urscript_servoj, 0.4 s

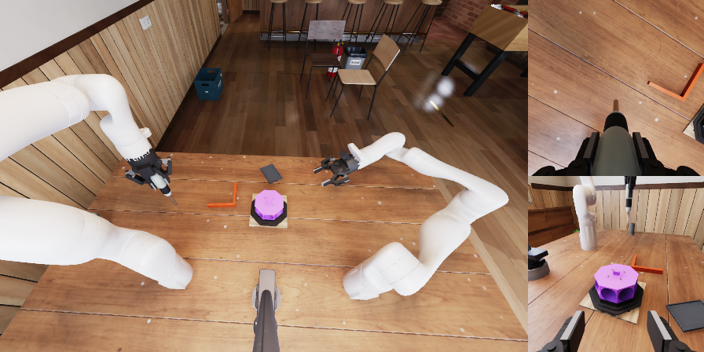R joints -56 93 -90 95 24 73 83, 431 -214 176, -32 89 -33, 94 34 0, 63. L joints 17 -11 24 118 4 73 -25, 286 374 297, 0 -1 -100, 50 -87 1, 34. Camera -85 4 819, 62 3 -79, 5 -100 0
servoj([-0.9784, 1.6296, -1.5785, 1.6566, 0.4195, 1.2659, 1.4457]) # right
rq_move(68) # right
servoj([0.3017, -0.1929, 0.4142, 2.0516, 0.0715, 1.2719, -0.4362]) # left
rq_move(153) # left

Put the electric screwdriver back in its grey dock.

servoj([-0.9775, 1.6290, -1.5785, 1.6559, 0.4193, 1.2668, 1.4455]) # right
servoj([0.1902, -0.1626, 0.6570, 1.9978, 0.1048, 1.2777, -0.0921]) # left
rq_move(182) # left
